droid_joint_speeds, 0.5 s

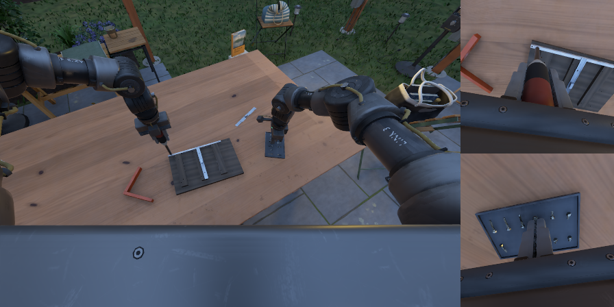R joints 75 8 -128 47 -50 14 -126, 611 -211 21, 0 0 -100, 100 -9 0, 2. L joints 95 31 -125 94 -58 2 -7, 530 277 157, -1 0 -100, 34 -94 0, 32. Torso joints 832. Base. Head 0 60. Camera 118 0 751, 50 0 -87, 0 -100 0

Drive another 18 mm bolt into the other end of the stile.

[-0.01, 0.79, 0.48, 1.12, 0.43, -0.30, 0.04, 1.00, -0.04, -0.01, -0.01, -0.06, 0.03, 0.00, -0.03, 0.91, -0.001, 0.000, 0.000, 0.000, 0.00, 0.00]
